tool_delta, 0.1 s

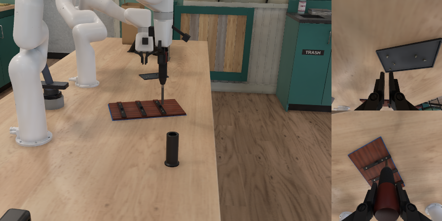R -4 341 1447, 1 100 0, -23 0 -97, 34. L -111 501 2041, 1 94 -34, 99 4 15, 8. Camera 593, 1 37 93, 100 -2 0

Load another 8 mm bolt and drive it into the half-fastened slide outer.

R501500497500500500466 L500500500500500500501
